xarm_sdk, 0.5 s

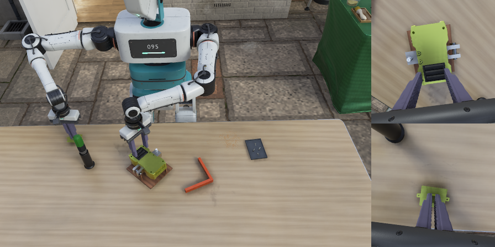R 328 -416 35, 0 0 -100, -9 -100 0, 7. L 473 -66 110, 0 -1 -100, 75 -66 1, 54. Base. Camera 1278 155 1173, -67 -2 -75, 1 100 -3
right.set_servo_cartesian([328.1, -415.7, 35.0, -179.9, -0.2, -4.9])
right.set_gripper_position(45)
left.set_servo_cartesian([472.6, -66.5, 110.1, 179.7, 0.2, 48.4])
left.set_gripper_position(358)
base.move(0.0, 0.0, 0.0)

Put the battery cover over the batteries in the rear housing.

right.set_servo_cartesian([360.7, -338.9, 76.4, -179.8, -0.1, 7.3])
right.set_gripper_position(29)
left.set_servo_cartesian([460.7, 29.9, 119.7, 180.0, 0.4, 51.2])
left.set_gripper_position(647)
base.move(0.2, 0.1, 0.0)
